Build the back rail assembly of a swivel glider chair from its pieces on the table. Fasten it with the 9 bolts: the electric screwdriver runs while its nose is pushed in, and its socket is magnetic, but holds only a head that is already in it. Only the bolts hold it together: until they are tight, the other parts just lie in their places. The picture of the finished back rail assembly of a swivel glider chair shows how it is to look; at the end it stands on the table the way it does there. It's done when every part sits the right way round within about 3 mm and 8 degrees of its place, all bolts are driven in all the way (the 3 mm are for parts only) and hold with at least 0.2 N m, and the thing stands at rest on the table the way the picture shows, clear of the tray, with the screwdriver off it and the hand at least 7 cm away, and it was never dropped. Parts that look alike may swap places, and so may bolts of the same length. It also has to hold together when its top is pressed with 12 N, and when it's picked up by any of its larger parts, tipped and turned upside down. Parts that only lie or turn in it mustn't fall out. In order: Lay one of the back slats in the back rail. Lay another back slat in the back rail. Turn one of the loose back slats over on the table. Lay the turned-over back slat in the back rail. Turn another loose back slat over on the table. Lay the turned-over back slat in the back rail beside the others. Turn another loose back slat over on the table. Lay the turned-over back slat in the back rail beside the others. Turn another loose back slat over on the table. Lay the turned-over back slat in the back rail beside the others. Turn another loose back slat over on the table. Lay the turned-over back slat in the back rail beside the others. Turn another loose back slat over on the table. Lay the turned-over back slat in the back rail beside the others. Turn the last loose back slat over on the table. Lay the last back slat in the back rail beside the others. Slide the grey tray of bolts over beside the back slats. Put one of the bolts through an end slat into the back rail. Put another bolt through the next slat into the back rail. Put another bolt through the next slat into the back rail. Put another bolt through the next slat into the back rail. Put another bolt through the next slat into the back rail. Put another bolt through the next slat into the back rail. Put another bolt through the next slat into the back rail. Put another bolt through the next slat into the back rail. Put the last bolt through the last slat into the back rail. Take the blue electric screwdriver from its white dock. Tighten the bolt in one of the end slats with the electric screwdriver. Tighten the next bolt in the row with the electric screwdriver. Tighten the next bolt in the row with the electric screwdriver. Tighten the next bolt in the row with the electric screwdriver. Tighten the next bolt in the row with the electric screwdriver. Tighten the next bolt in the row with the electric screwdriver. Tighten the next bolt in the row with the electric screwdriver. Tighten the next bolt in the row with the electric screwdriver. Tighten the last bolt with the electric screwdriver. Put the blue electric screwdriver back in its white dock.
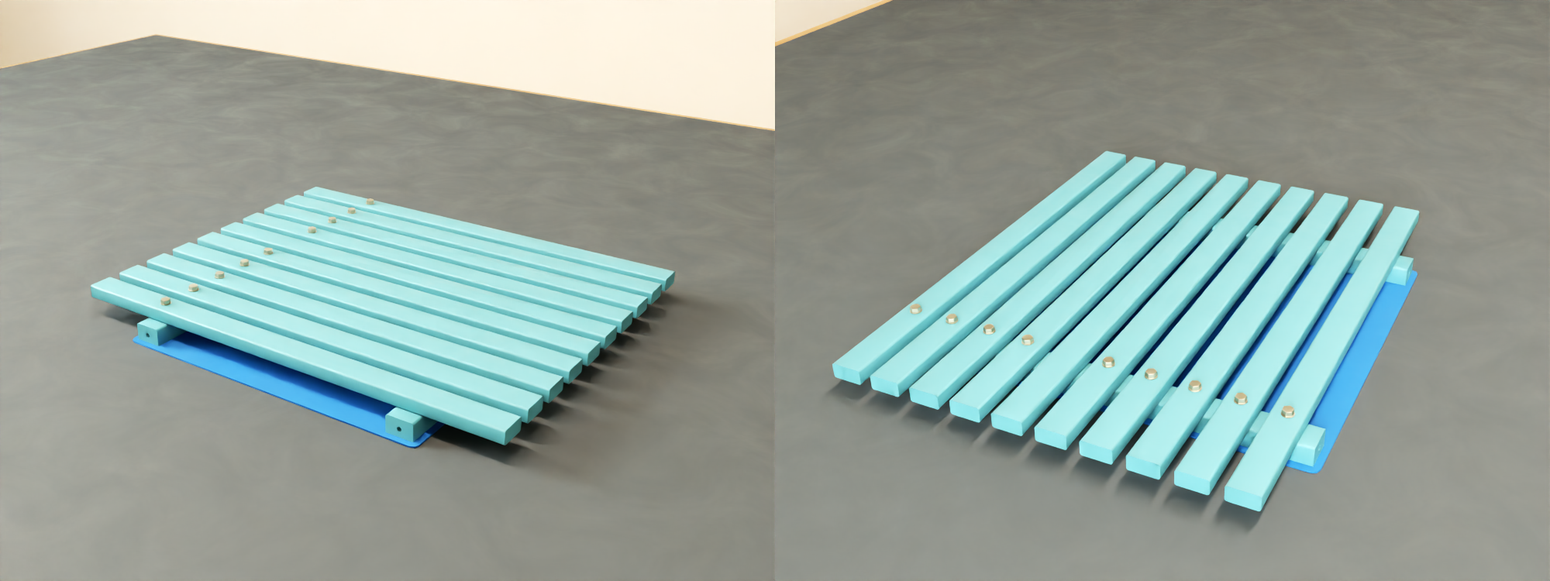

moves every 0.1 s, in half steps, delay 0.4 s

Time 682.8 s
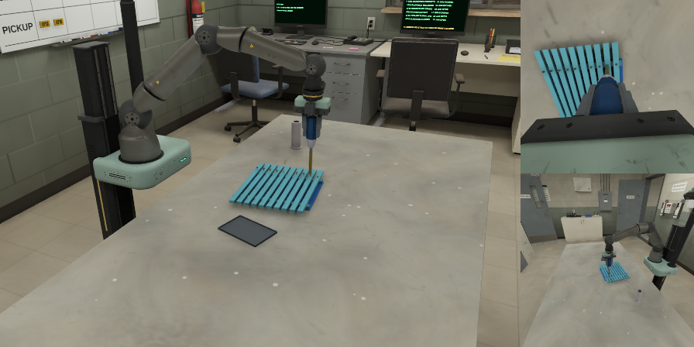C525 R543640619500600501594500467033e459563646

hold
hold
hold
hold
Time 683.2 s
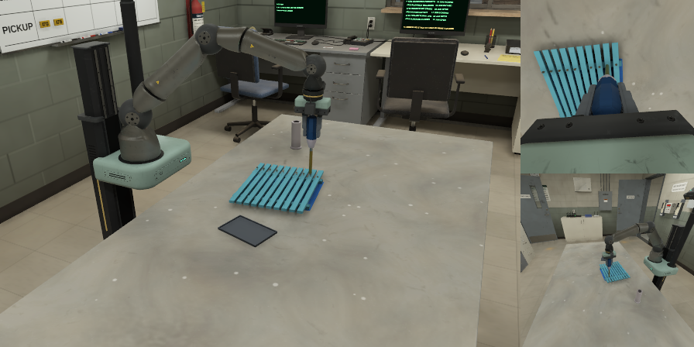C525 R543640619500600501594500467033e459563646

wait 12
R502500499
R502502499
R502504499
R500506500
R500508500
